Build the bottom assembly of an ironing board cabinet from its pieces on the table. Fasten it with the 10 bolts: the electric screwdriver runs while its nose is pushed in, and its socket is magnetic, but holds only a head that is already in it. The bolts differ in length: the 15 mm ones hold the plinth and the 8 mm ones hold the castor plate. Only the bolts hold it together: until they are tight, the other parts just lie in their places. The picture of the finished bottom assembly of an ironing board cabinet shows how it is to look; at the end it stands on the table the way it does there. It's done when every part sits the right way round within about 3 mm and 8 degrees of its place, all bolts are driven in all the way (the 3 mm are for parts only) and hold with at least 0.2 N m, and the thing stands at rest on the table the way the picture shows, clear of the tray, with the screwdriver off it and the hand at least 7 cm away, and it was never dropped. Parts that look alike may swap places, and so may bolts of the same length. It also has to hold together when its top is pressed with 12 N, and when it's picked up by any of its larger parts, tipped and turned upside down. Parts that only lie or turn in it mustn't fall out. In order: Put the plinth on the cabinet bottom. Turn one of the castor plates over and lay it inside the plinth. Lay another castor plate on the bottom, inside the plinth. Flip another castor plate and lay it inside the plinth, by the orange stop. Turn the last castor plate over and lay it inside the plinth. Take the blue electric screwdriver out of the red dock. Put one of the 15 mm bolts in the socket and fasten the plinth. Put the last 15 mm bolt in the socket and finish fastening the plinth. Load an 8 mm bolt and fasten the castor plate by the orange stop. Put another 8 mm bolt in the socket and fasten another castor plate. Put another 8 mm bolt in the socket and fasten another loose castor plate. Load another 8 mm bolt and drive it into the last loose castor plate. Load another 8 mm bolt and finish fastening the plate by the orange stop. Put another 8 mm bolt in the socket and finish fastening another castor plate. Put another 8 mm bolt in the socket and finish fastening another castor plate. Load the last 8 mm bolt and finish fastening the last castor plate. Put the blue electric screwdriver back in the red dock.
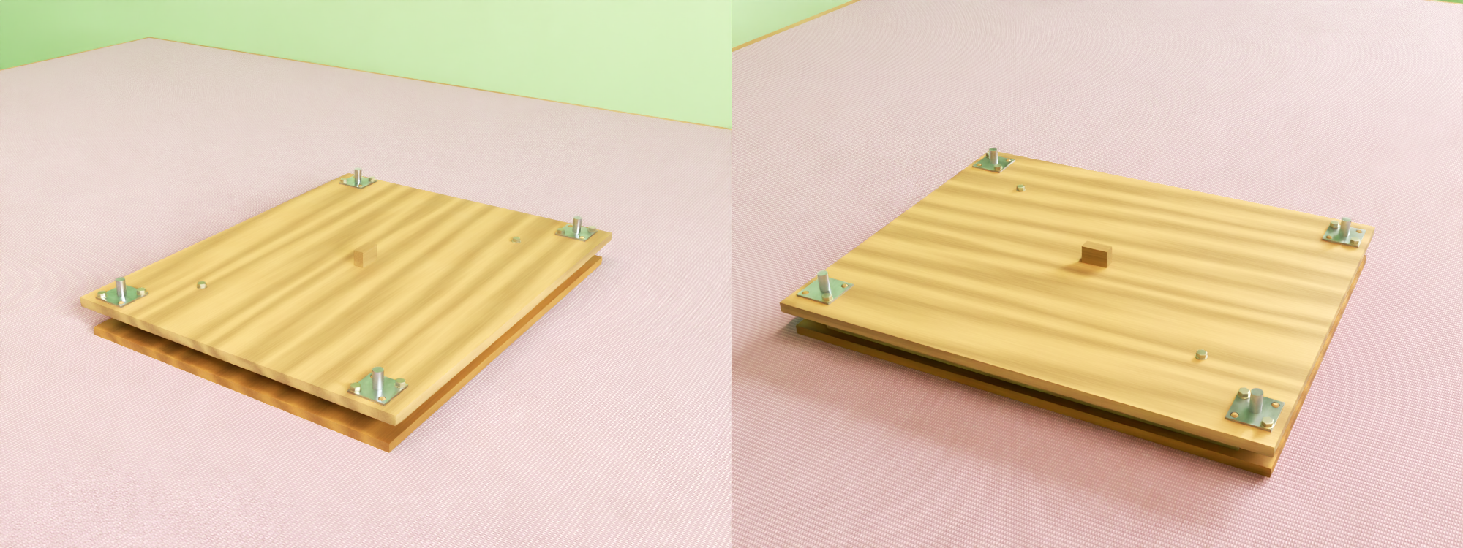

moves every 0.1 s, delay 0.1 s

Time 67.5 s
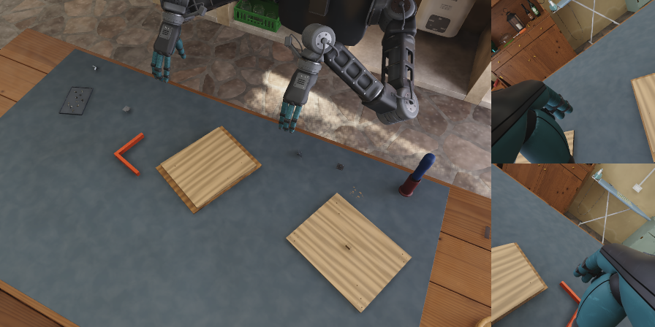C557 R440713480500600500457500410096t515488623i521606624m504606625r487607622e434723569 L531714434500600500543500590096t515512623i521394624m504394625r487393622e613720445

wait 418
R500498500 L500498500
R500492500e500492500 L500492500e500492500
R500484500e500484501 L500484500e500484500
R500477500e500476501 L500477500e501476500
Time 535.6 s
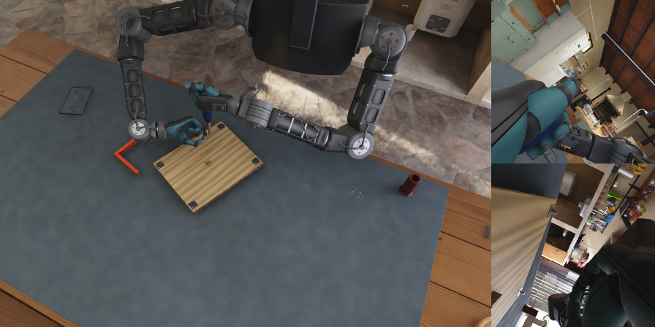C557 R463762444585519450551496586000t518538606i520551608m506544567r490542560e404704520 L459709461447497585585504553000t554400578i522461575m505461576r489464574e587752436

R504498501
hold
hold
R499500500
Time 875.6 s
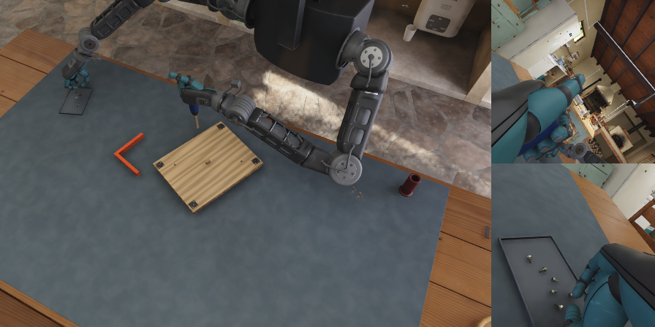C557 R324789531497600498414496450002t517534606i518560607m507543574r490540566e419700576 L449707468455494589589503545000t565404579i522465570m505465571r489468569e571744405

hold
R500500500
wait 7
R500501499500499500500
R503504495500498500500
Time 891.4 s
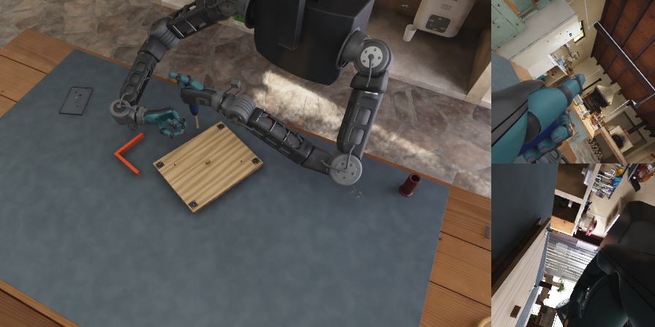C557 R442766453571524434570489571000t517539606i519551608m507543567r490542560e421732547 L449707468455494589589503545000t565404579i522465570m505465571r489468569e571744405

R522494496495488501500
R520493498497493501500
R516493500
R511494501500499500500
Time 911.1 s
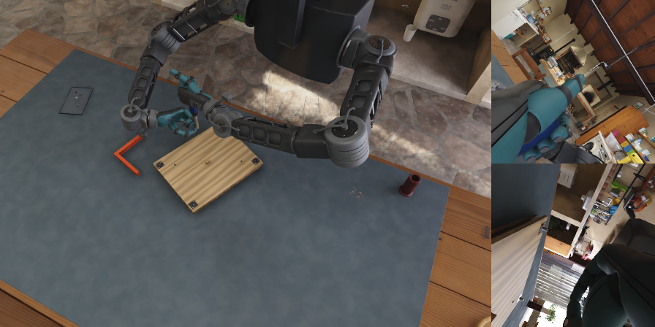C557 R454762452580521444558495581000t518539606i519552608m507543567r490542560e422733542 L454708469489494599599503511000t565404579i522466569m505465571r489468569e559686386

hold
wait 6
L498500499
L495500497
L493500496
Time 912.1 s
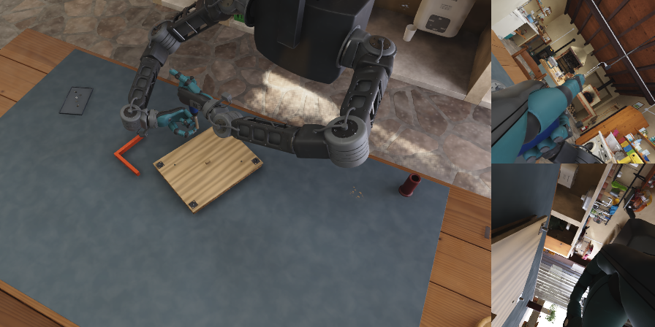C557 R454762452580521444558495581000t518539606i519552608m507543567r490542560e422733542 L454708469489494599599503511000t565404579i522466569m505465571r489468569e559686386

L493500496
L495500497
R500499500
hold
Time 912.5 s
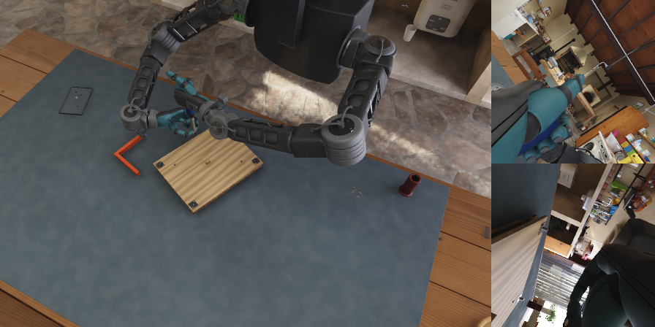C557 R454762452580521444558495581000t518539606i519552608m507543567r490542560e422733542 L451708467489494599599504511000t565404579i522466569m505465571r489468569e557685387

L499500500
hold
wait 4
Ri501497498
hold
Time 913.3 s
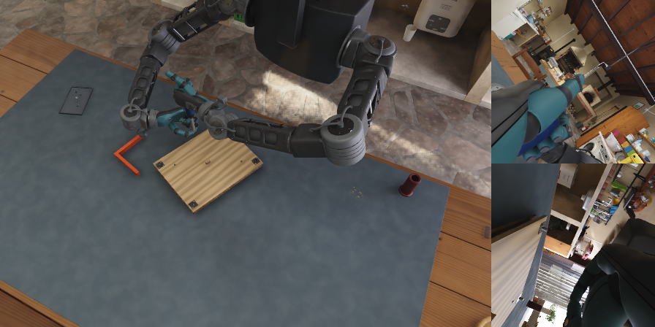C557 R454762452580521444558495581000t518539606i519552608m507543567r490542560e422733542 L451708467489494599599503511000t565404579i522466569m505465571r489468569e557685387

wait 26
L500499500
hold
hold
hold
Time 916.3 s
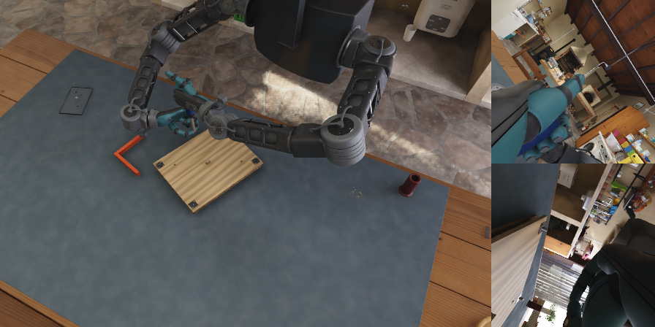C557 R454762452580521444558495581000t518539606i520552608m507543567r490542560e422733542 L451708467489494599599503511000t565404579i522466569m505465571r489468569e557685387

hold
hold
L500500500
hold
hold
L500500500
L500501499
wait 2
L500500500
Ri500498499
hold
L500500500
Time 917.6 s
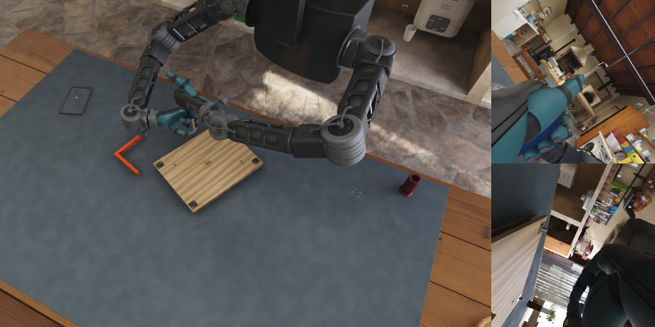C557 R454762452580521444558495581000t518539606i520552608m507543567r490542560e422733542 L451709467489494599599503511000t565404579i522466569m505465571r489468569e557685387

L500501500
hold
hold
L500500501
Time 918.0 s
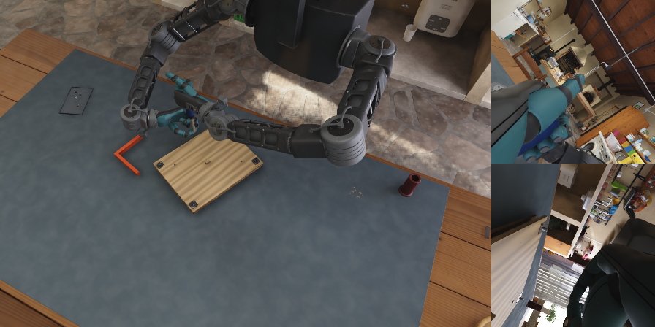C557 R454762452580521444558495581000t518539606i519552608m507543567r490542560e422733542 L451709467489494599599504511000t565404579i522466569m505465571r489468569e557686387

hold
hold
Ri500497498 L499499500
hold
L499500500
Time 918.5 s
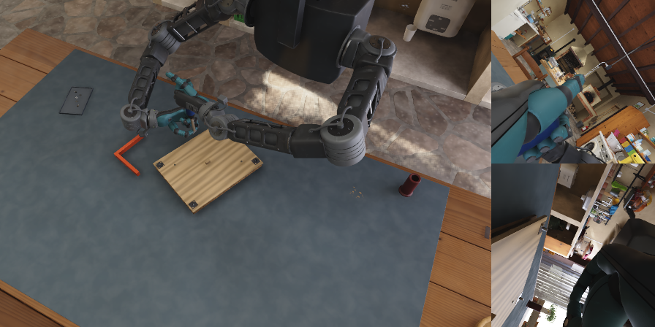C557 R454762452580521444558495581000t518539606i519552608m507543567r490542560e422733542 L451709467489494599599504511000t565404579i522466569m505465571r489468569e557686387

hold
L500500499
hold
hold
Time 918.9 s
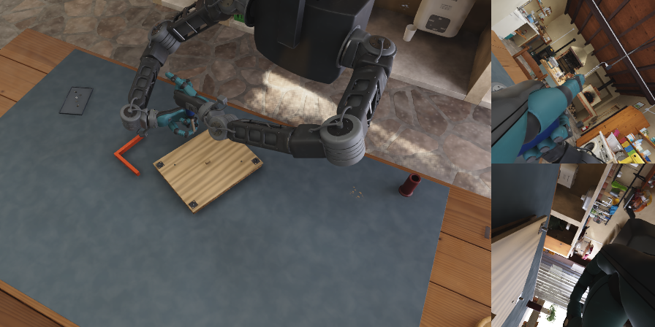C557 R454762452580521444558495581000t518539606i519552608m507543567r490542560e422733542 L451709467489494599599503511000t565404579i522466569m505465571r489468569e557686387

hold
hold
L501500500
hold
L500500500
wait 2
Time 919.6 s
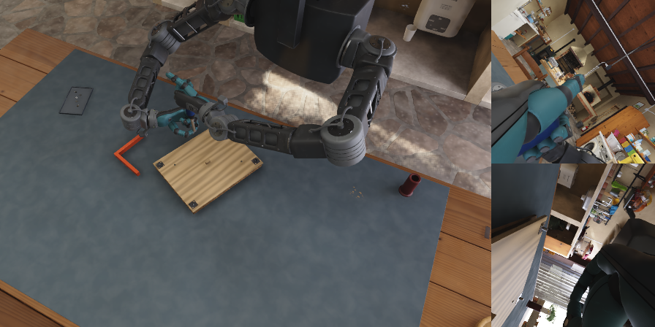C557 R454762452580521444558495581000t518539606i519552608m507543567r490542560e422733542 L451709467489494599599504511000t565404579i522466569m505465571r489468569e557686387

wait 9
L500498500
L500497500
L500495500
L500494500
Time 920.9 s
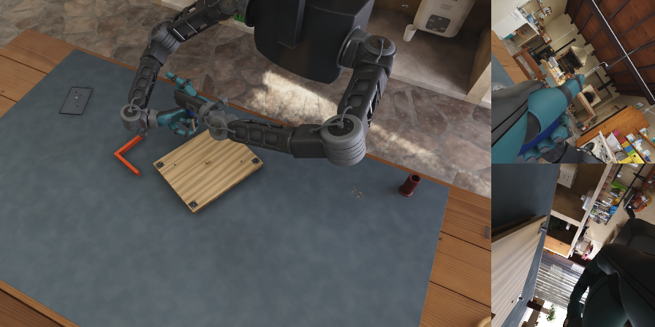C557 R454761452580521444558495581000t517539606i519552608m507543567r490542560e422733542 L451709467489494599599503511000t565404579i522466569m505465571r489468569e557686387

L500493501
L501494501
R500501500t500502499 L505496503
L510497505
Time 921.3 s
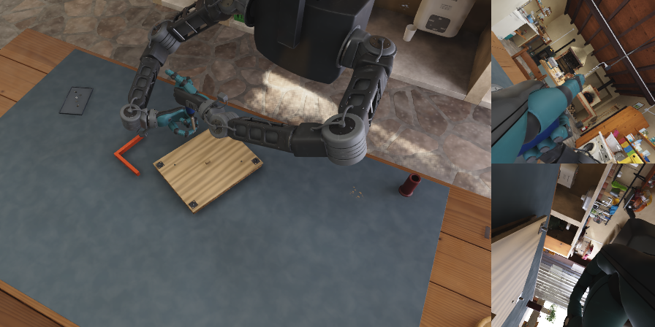C557 R454762452580521444558495581000t517540606i519550607m507543567r490542560e422733542 L451707468489494599599503511000t565404579i522466569m505465571r489468569e557684387

R500500500 L498500499
R500499500
hold
hold
